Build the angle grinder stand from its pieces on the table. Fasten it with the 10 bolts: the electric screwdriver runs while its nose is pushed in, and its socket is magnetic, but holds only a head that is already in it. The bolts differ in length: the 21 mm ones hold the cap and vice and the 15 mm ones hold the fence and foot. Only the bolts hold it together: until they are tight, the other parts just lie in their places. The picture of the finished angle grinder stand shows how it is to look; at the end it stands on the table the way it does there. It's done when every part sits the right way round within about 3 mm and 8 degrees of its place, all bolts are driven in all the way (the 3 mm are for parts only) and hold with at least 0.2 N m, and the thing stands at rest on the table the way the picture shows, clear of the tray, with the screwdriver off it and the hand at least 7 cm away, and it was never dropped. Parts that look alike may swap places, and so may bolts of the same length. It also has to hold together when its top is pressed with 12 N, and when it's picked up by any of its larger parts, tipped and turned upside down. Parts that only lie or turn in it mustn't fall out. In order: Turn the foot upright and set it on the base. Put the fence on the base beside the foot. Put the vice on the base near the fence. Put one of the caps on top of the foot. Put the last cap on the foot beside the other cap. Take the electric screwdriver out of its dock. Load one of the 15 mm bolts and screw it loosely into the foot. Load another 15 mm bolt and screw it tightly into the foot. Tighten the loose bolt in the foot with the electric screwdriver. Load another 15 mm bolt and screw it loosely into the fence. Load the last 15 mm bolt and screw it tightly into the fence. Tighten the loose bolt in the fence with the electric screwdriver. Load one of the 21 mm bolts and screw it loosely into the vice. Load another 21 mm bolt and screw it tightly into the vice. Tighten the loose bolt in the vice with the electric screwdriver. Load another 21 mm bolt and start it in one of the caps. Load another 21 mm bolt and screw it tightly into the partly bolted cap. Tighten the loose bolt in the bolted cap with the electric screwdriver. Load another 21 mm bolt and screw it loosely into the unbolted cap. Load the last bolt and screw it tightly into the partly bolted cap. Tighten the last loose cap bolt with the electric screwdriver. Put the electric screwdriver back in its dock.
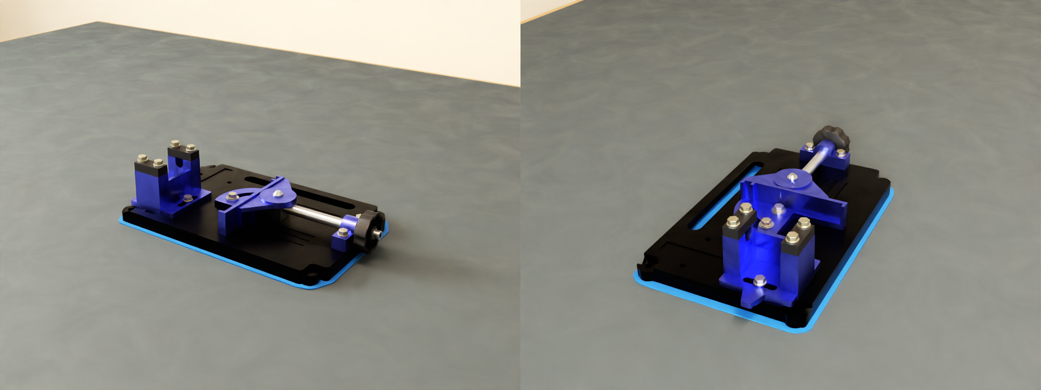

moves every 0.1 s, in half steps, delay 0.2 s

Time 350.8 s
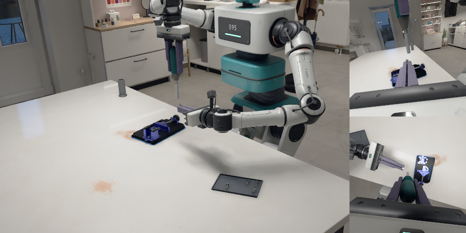C522 R494605604501600501426500568035e480552676 L498637599451513586587501549003e607628551

hold
hold
hold
hold
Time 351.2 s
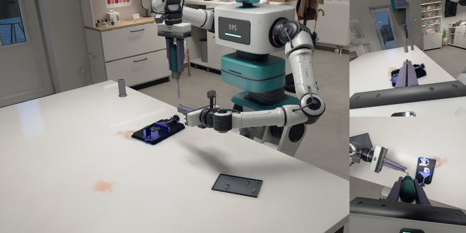C522 R495604601501600501426500568035e482551673 L498637599451513586587501549003e606628551

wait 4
R501500497
R504506489
R508512483
R507518486
R504518494
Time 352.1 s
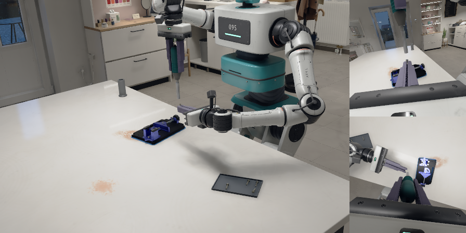C522 R495604600501600501426500568035e483551672 L498637599451513586587501549003e606628551

R502514499
R500508500
R500504500
R500502500
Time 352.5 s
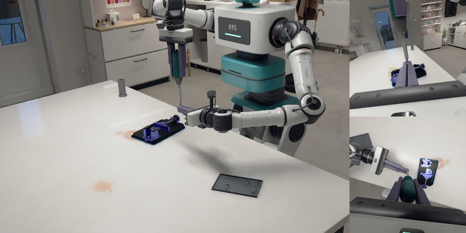C522 R496608598501600501426500568035e483553670 L498637599451513586587501549003e607628551

R500502500 L500498500
hold
hold
hold
hold
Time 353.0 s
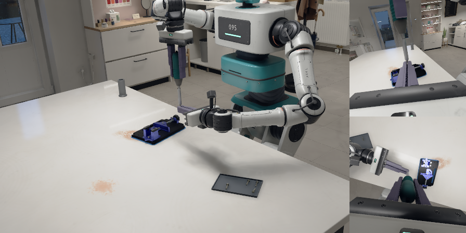C522 R496609598501600501426500568035e483554670 L498637599451513586587501549003e607628551

R498500501
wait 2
R497502503
R499504503
R500508500
R502512499
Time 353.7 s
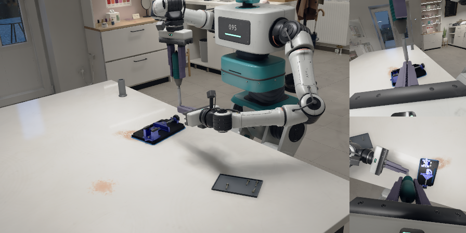C522 R496609598501600500426501567035e482554671 L498637599451513586587501549003e606628551

R502516499
R500514500
hold
R500502500
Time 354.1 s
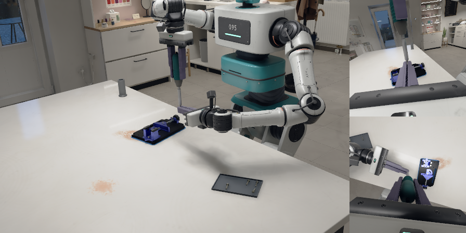C522 R496611598501600500426501568035e482554671 L498637599451514586587501549003e606628551

R501496502
R500494500
hold
hold
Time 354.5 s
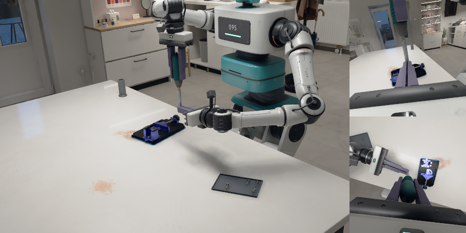C522 R496610598501600501426500567035e482554671 L498637599451514586587501549002e606628551

hold
hold
L500500500501500502515
L500500500501500502512
hold
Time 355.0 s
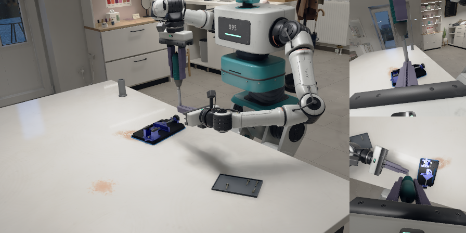C522 R496610598501600501426500568035e482554670 L498637599451513586587501549002e606628551

hold
hold
hold
R500488500
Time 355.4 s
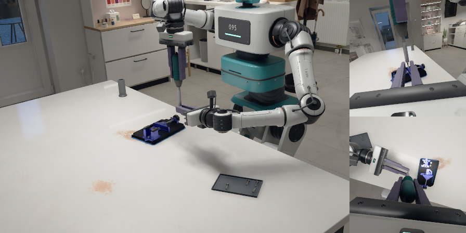C522 R496611598501600501426500568035e482554670 L498637599451512586587501549014e606628551

R501470502
R500470513 L506502493
R497488537 L515502480
R493510561 L523504465496502500500
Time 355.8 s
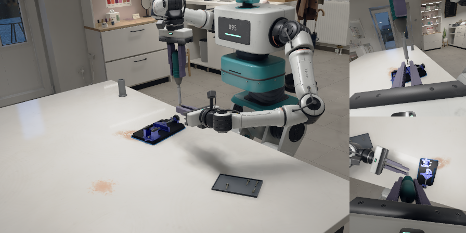C522 R496607598501600500426500568035e483553670 L498637599451512586587501549014e606628551

R490528579 L530506451488502499500
R489540586 L539514436474504501500
R488542589 L546526424455508503500
R488544589e471520586 L548532414444510502503
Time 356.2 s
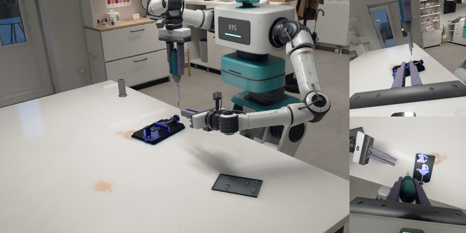C522 R495611612500600500426500568035e476554682 L504638590452518586588504548014e610626549

R486544590502502499500 L549534411441514501500
R488544589 L551534410441518501500
R490544584 L553534409442520498495
R493548567 L555534409443522496494
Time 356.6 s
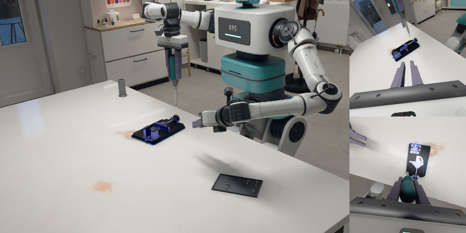C522 R492621632500600500427500568035e470559701 L515646572458551575591524534017e615615542

R498554538 L556532406445524495500
R499550518 L556530406446526492500
R501538506 L556530406447530491500
R501522502 L556528406448532489500
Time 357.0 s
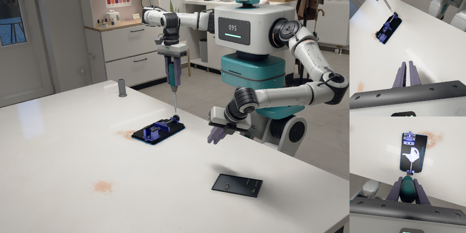C522 R491633644501600500427500568035e468566715 L527654552471580553595530506011e618606538

R500508500 L554526402449532486500
L553526405452532482500
L554526407456532481503
L546526419461530483500
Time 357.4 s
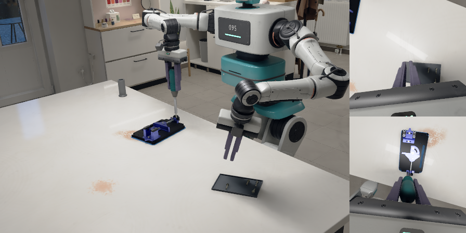C522 R491637644501600501427500568035e467569716 L539660530489597523595518473011e618601536

L534532440471522485500
L519534465482512491500
L507534486492506497495
L501524497497502499500
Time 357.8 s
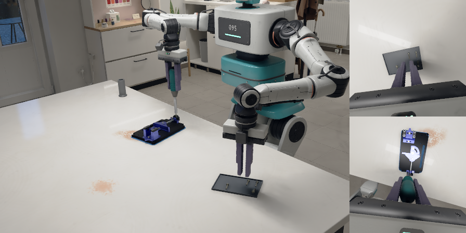C522 R491637644501600501427500568035e467569716 L549666514503600499589497454014e618599535

L501512502
L499502503500498500505
hold
hold
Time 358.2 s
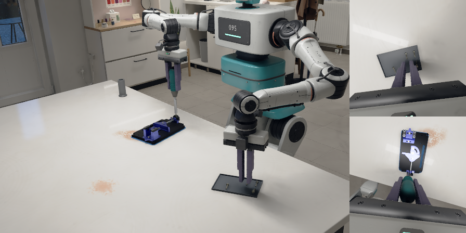C522 R491637644501600501427500568035e467569716 L549671513504600497588495452009e617601536

hold
hold
L500500500
hold
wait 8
